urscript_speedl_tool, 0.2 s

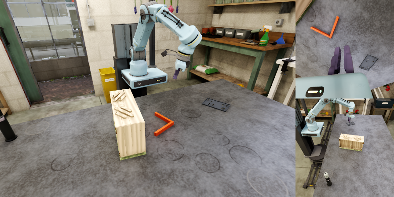R 137 287 768, -28 96 5, 15 0 99, 10. Base. Camera 521, -1 48 88, 100 2 0

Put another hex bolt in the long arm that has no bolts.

speedl(in_tool([-0.157, 0.091, -0.014, 0.17, 0.41, -0.51]), a=5)
rq_move(219)
set_base([0.000, 0.000, 0.00])
